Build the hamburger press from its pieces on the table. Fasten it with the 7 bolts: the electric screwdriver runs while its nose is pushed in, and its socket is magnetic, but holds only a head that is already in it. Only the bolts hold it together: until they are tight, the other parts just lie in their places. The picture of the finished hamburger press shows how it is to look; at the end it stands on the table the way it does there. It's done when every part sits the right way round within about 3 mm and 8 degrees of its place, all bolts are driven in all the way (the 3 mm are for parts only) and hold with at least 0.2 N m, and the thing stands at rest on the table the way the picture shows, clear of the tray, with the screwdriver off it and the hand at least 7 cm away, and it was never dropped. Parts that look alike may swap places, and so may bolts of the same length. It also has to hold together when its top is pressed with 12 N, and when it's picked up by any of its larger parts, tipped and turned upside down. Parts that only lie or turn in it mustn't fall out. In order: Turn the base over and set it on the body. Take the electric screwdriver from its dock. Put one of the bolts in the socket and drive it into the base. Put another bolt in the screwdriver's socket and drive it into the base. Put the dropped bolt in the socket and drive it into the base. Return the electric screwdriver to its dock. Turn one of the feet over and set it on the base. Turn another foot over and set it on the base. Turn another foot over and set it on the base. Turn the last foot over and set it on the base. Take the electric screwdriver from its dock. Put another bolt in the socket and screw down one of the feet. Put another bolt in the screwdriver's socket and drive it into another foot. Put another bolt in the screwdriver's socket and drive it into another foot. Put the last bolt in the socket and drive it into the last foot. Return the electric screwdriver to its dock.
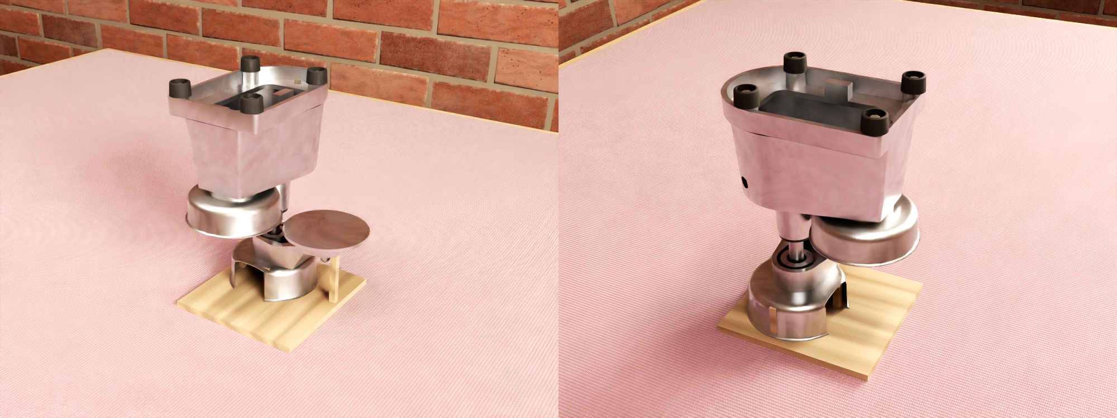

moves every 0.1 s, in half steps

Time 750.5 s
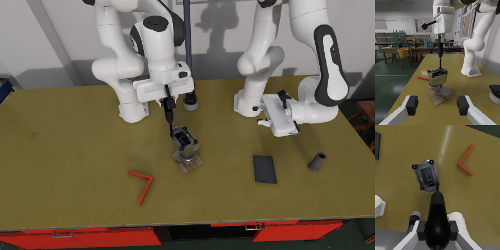C547 R475625393499600499404499471032e413557495 L558640390400500498498500600058e587555471

R500508500
hold
R500508500
hold
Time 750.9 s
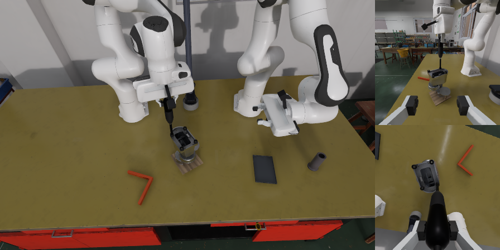C547 R475625393499600499404499471032e413557495 L558640390400500498498500600058e587555471

R500508500
hold
hold
hold
